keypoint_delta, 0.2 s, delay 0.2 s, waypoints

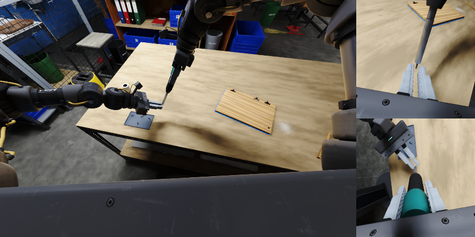R -23 329 415, -37 92 -12, 9 17 98, 36. L -97 482 391, 81 54 25, 30 -1 -95, 9. Base. Camera 581, 0 84 54, 100 0 0

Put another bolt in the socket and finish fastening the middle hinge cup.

R511487503502505534496493465 L484492495502499496499499504 B500500500
